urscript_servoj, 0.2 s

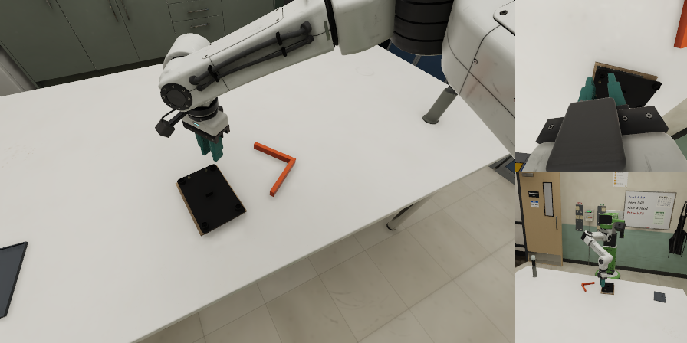R joints 24 101 -116 91 101 -65 121, 911 102 80, 0 0 -100, -85 -52 0, 26. Torso joints 344. Base. Head -25 52. Camera 510 163 498, 56 -26 -79, -42 -91 0
servoj([0.4147, 1.7595, -2.0184, 1.5878, 1.7703, -1.1266, 2.1123])
rq_move(183)
set_torso([0.344])
set_base([0.000, 0.000, 0.0000])
set_head([-0.4361, 0.9072])

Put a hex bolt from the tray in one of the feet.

servoj([0.4121, 1.7583, -2.0192, 1.5854, 1.7700, -1.1273, 2.1123])
set_base([0.001, 0.003, 0.0000])
set_head([-0.4351, 0.9080])
